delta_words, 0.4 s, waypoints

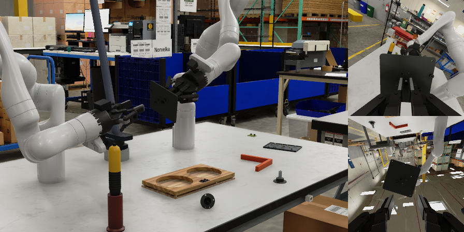R -123 229 1386, 70 -23 68, -71 -12 69, 50. L -14 212 1474, -66 38 -65, -75 -44 50, 11. Camera 1275, 0 18 98, 100 -1 0

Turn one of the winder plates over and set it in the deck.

R left 70 down 24 near 22 tipaway 7 ccw 3 tipleft 26 L right 8 down 56 away 11 tipaway 9 cw 4 tipright 18 close 11
